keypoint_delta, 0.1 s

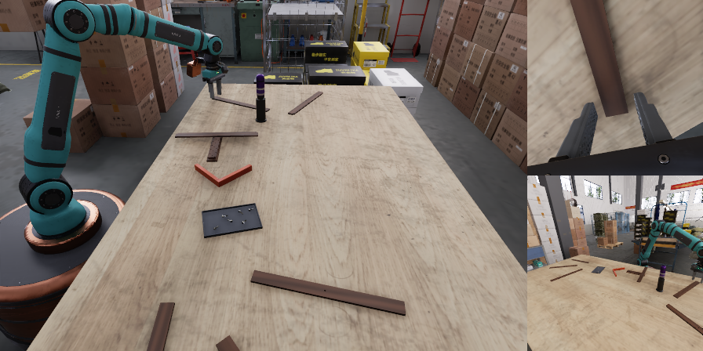R -236 547 1452, 0 100 0, -51 0 -86, 44. Base. Camera 572, -1 58 82, 100 1 0

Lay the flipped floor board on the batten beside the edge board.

R544499472501499501501499501 B500500500
